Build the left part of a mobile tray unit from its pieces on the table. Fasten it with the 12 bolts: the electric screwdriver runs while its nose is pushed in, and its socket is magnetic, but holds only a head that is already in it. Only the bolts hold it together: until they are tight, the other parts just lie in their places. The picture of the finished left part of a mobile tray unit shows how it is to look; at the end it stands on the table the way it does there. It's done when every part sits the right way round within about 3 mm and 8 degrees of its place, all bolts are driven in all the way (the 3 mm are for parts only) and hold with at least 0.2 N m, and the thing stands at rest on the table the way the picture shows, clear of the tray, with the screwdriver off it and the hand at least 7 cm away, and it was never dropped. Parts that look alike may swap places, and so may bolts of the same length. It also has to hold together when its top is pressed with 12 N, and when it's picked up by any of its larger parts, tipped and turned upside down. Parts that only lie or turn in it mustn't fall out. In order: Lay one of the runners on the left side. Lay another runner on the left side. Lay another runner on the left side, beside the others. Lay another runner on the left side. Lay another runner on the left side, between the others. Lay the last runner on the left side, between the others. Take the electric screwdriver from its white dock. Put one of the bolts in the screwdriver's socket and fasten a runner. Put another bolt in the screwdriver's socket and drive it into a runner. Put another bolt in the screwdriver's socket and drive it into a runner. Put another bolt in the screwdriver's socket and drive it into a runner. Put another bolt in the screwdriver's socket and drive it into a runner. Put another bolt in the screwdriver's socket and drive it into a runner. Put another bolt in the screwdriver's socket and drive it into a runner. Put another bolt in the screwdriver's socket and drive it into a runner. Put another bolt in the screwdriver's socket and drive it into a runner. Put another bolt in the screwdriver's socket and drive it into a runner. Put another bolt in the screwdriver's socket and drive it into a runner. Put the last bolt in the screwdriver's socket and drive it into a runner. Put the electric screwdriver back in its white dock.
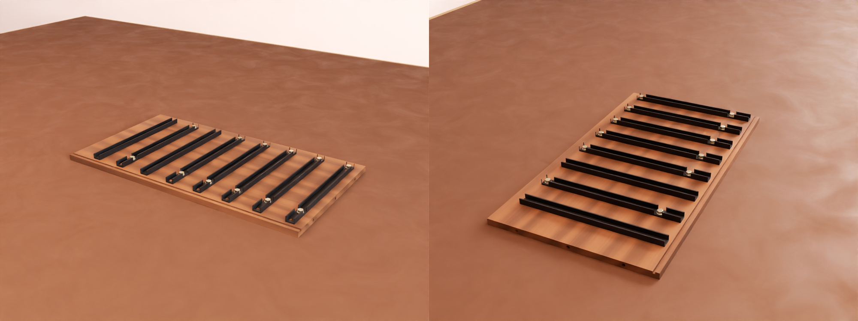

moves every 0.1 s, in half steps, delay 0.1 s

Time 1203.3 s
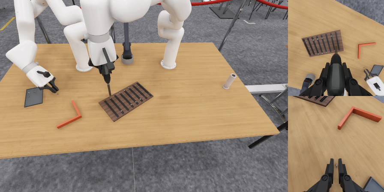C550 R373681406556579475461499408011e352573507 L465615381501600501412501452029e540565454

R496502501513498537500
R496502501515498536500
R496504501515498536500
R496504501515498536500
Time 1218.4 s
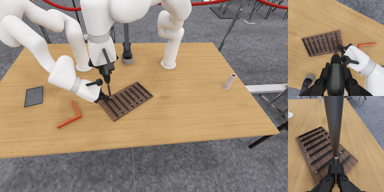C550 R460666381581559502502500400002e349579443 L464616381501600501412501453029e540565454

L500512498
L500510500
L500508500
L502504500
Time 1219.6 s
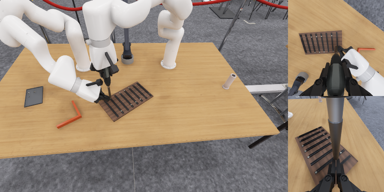C550 R460666381581559502502500400002e349579443 L465619381500600501421501439029e540564455

R498498500
L502500500
hold
hold
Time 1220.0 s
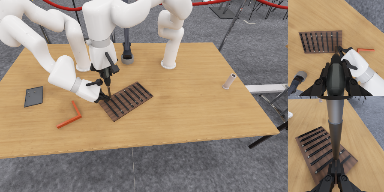C550 R460666381581559502502500400002e349579443 L465619381500600501422500438029e540564455

hold
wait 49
R500500500500500498514
R500500500500500498503
hold
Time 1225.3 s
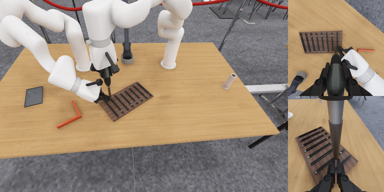C550 R460666381581558502502500400012e348580443 L465620380501600501422501438029e540564455

R496502501 L498494502
R494504501 L502492502
R494504503500498502500 L513494504
R503504506499494506500 L525496507
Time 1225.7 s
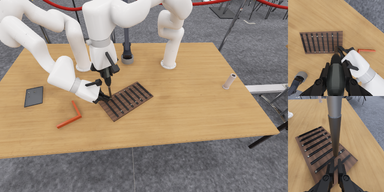C550 R459666381581558502502500400008e348580444 L466619381501600501422501438029e541563456

R513504508497490508500 L542498515
R528506515496484513500 L559502523
R543508519496480517500 L571506531
R560510525495474521500 L579512538
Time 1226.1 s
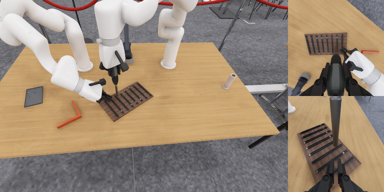C550 R464668384575565509513498401008e355575440 L477620385500600501422501438029e548556465

R568518526495472521500 L584516544
R570524525495470521500 L588520545
R559530521496474519500 L584526544
R552532516496476517500e576492466 L582532544500498500500
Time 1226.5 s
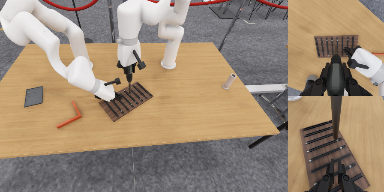C550 R478672389562576521534498406008e372571430 L495625395500600501422501438029e555550482

R534536512498484512500 L574536543
R525534509497488508500 L571534537
R511534507 L558532529
R506524503 L547530522
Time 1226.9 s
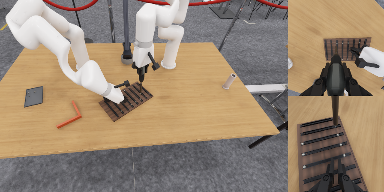C550 R484679391555580525543500410008e381573425 L510633402500600500422500437029e558549495

R498520502 L530532514
R500512500500500500500 L517530506
L506526503
R500502500 L500520502
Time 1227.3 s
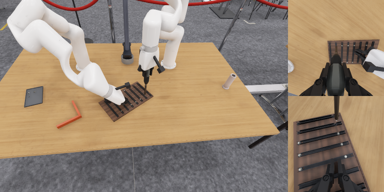C550 R484683391554580526543500410008e382574423 L514639404500600501422501437029e558549497

L498510502
L500506500
hold
L500500500
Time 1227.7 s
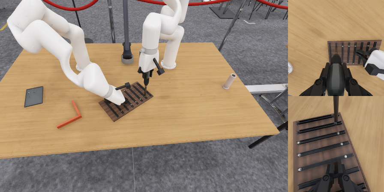C550 R484683391555580526543500410008e382574423 L514641405500600501422501437029e558549497

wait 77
R500502500
R500504500 L498500502
R500506500 L497504504
R500506500 L499504504
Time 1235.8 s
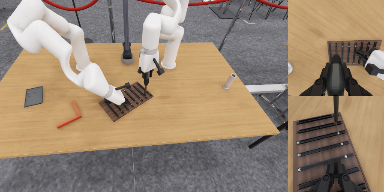C550 R484683391554580526543500410008e382574423 L514641405500600501422501437029e558549497

R500506502 L500504502
R498510502 L500502500
R497512504 L500504500
hold
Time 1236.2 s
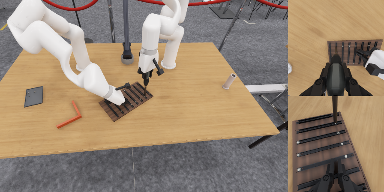C550 R484683391555580525543500410008e382575423 L514642405500600501422501437029e558549497

hold
hold
hold
hold
hold
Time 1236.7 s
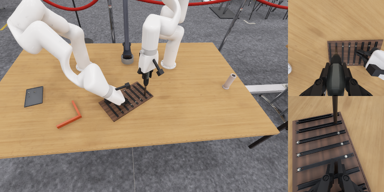C550 R484683391555580525543499410008e382575423 L514643405500600501422501437029e558549497

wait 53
L501506504
L501514506
L503516506
L505518505
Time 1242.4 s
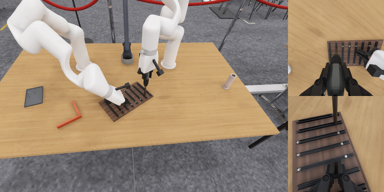C550 R484683391555580525543499410008e382575423 L514644406500600500422500438029e558549497

hold
L503514506
hold
L503514506
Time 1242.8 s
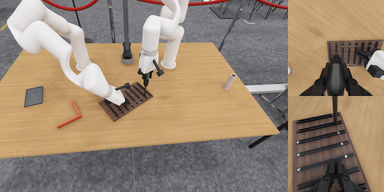C550 R484683391555580525543499410008e382575423 L514644406500600500422500437029e558549497

hold
hold
hold
hold
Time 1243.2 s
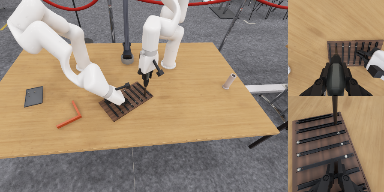C550 R484683391555580525543499410008e382575423 L514644406500600500422500437029e558549497

hold
hold
hold
L503514506
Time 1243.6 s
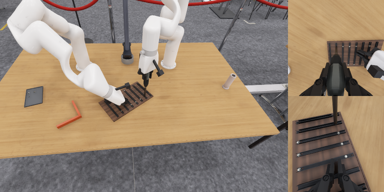C550 R484683391555580525543499410008e382575423 L514645406500600500422499437029e558549497

hold
L503514506
hold
L503514506
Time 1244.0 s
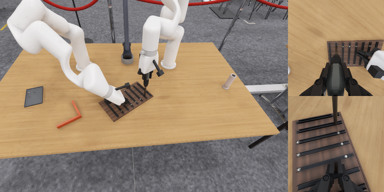C550 R484683391555580525543499410008e382575423 L514645406500600500422499437029e558549497

L502514504
hold
hold
hold
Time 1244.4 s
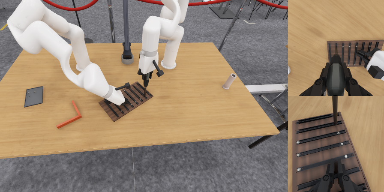C550 R484683391555580525543499410008e382575423 L514645406500600500422500437029e558549497

hold
hold
hold
hold
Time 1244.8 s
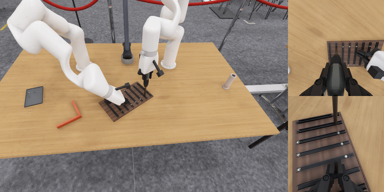C550 R484683391555580525543499410008e382575423 L514645406500600500422500437029e558549497

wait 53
L503508506
L502502504
L502494500
L500482498
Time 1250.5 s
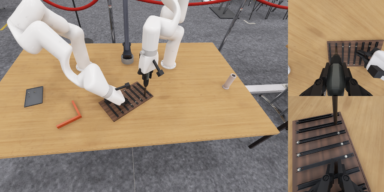C550 R484683391555580525543499410008e382575423 L514644406500600500422500437029e558549497

L498466496502502498500
R496510502 L489450491502506498500
R496504502 L478452489500512500500
R496494502 L467456482500520500500
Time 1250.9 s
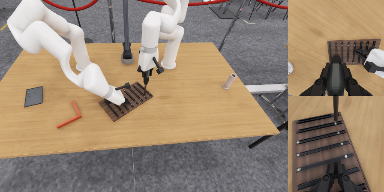C550 R484683391555580525543500410008e382575423 L513637404500600501420501440029e558549497

R492480503 L459458477500526500500
R482464500 L450464472500532500500
R462460503e475470539 L440466471500536500500
R438464506 L436466472500538500500
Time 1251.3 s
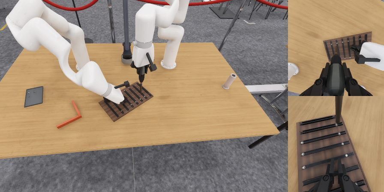C550 R481678391555580525542500409008e378570428 L503629399500600500410501457029e557549489

R421470514500500500506 L438468472500536500500
R403478514 L440468469500536500500
R397484517502498500500e448480569 L438470472500538500500
R389490514 L438468472500538502500
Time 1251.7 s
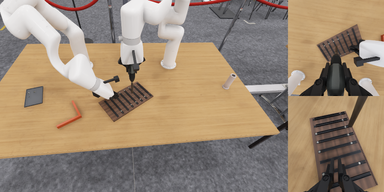C550 R464672394554580524542499409015e368565442 L490623394501600501401501483029e553551477

R387490516502498500497 L436470472500538502500
R394490520500496500500 L438472470500536500500
R390490524498492502500 L437472468500536500500
R388490520496486502500 L440474469500536500500
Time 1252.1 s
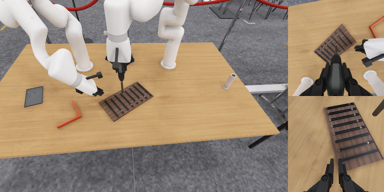C550 R441670398554581525543499410011e359562459 L477617387501600501401501511029e548557464

R385494515495482505500e486494562 L444476473498532500500
R384496511493478507500 L457486479500526500500
R381496513491472509500 L464492484500520500500
R381496513489470509500 L476500489500512500500
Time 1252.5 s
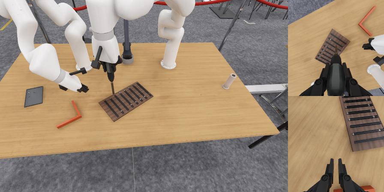C550 R417669401547584527555496416011e357562472 L467613382501600501405501532029e541564455

R385496515489470509500 L487504494498506500500
R385500513491470509500 L496504497
R382506509491470509500 L498502500
R384510509493470509500 L500500500
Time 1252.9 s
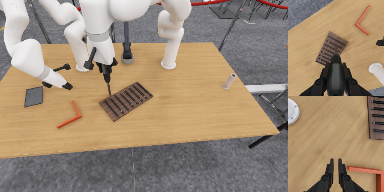C550 R393669404536589528572493431011e355562480 L464615381501600500407501536029e540565454

R384510509493470509500
R380510511493468509500
R387510514495468509500e497502510
R385510515495470509500
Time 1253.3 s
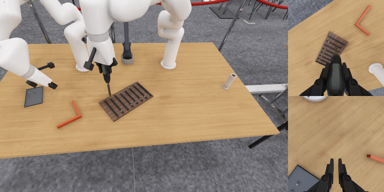C550 R369671407524592530585494448011e354564483 L464615381501600500407501536029e540565454

R387512514495470509500
R397518513497472508500
R413522511497476508500
R435526510499482506500
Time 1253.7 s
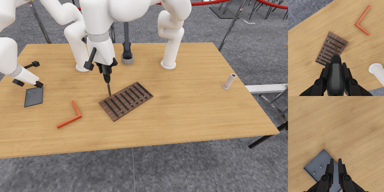C550 R346674410513594531594497467011e351566484 L464615381501600500407501536029e540565454

R453530508499486504500
R474532503
R490528499
R498520498
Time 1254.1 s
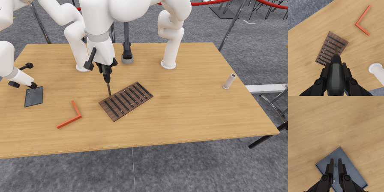C550 R338680412509594532597499475011e348569483 L464615381501600500407501536029e540565454

R500512498
R500506498
hold
R500500500
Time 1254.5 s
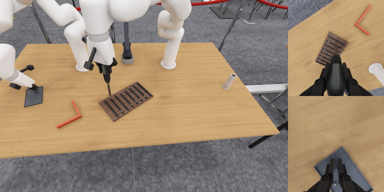C550 R338683411509595531597499475011e347569482 L464615381501600500407501536029e540565454

hold
hold
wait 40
R500502500
R502504500
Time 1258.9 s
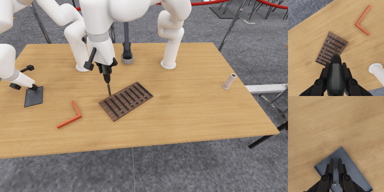C550 R338683411509595531597500475011e347569482 L464615381501600500407501536029e540565454

R502508500
R502508502
R500508502
R502506500
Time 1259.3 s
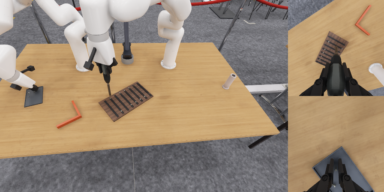C550 R338684411509595531597500475011e346570482 L464615381501600500407501536029e540565454

R502506498
R500504500
R500504500
hold
hold
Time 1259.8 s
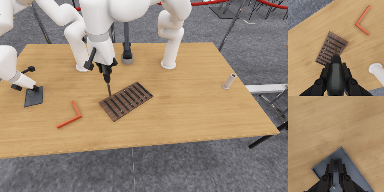C550 R338685411508595531597500475011e346570482 L464615381501600500407501536029e540565454

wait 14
R500504500500500500495
R500504500500500500495
R500504500500500500495
R502504500500500500493
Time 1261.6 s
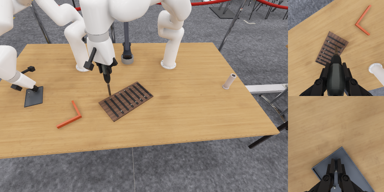C550 R338685411508595531597500475002e346570482 L464615381501600500407501536029e540565454

R502498500e503496496
hold
R500504500
hold
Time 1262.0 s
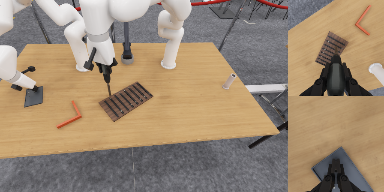C550 R338685411508595532597500475002e346570481 L464615381501600500407501536029e540565454

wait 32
R500500502 L500498500500498500500
R500494502 L500496498500496500500
R504482501 L500496498500490500500
R512470498498498498500 L502496500500482500500
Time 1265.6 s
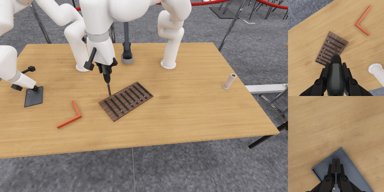C550 R338684412508595532597500475002e347569482 L464614381501600500406501534029e539565454

R531466494493494493500e506498531 L500496500500476500500
R551464489489492489500e496512547 L500494500500470500500
R573466487484488484500e482532561 L500494500500466500500
R586468481478484483500e480538561 L502494500500466500500
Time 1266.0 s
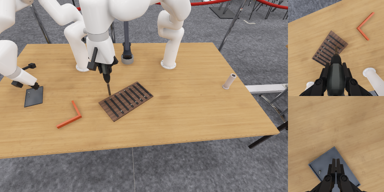C550 R346677410512596526598494480002e347571491 L464614381501600500401501515029e539565454

R596468480475482481500 L500492500500464500500
R604462475471480481500 L500492500500464500500
R604460479471482481500e475560556 L500494500500464500500
R599458483471482481500 L500494500500466500500
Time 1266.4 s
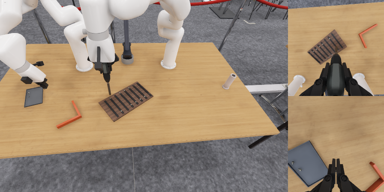C550 R367669405521597510598479496002e344580502 L464613381501600501401501489029e538565455

R599454483470480484500e479560541 L500494500500468500500
R604450479468480484500 L500496498500468500500
R600452481468482486500 L500502500500474500500
R596452482466482488500 L502504498500480500500
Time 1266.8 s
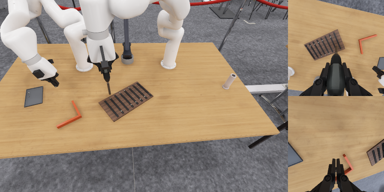C550 R388659401532594492594469515002e340590509 L464612381501600501406501466029e537565455

R601454483466482488500 L502506498500488500500
R605460483466482488500 L500506500
R607474482465484492500 L498508502500498500500
R608484480465484492500e485492462 L498504500
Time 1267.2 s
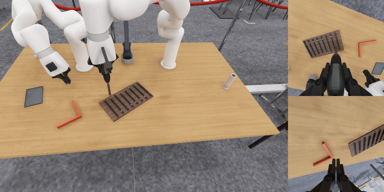C550 R410650397541588474588469535002e337594507 L464614381501600501409501459029e538565455

R611500482463484493500
R604514481463486495500 L500500502
R589524489467488496500e537402413
R562524494475492497500
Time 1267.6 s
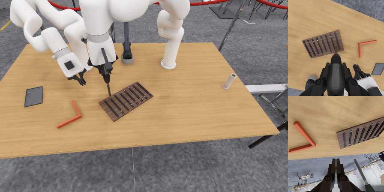C550 R432651393547578458583478551002e340580491 L464615381501600501409501458029e538565455

R546524498481492496500e540436418
R542526499484492498500e491502416
R549540490480490501500e435586401
R564556478472490502500
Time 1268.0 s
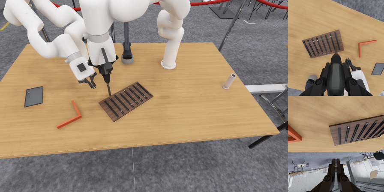C550 R442656393551569449579484559002e337581473 L464615381501600501409501458029e538565456

R571556473470492502500e452636375
R567542473472496502500
R549524476480498503500e504564423
R540512479488498502500
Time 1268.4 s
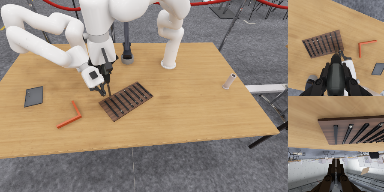C550 R457666387554559440576496565002e332603450 L464615381501600501409501458029e538565455

R522502483494500503500
R511496489
R505494495498500500500
hold
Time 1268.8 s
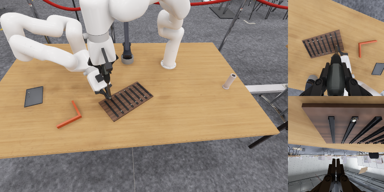C550 R461667384554557438576500565002e334605445 L464615381501600501409501458029e538565455

hold
hold
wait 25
L500500500
L498508500500504500500
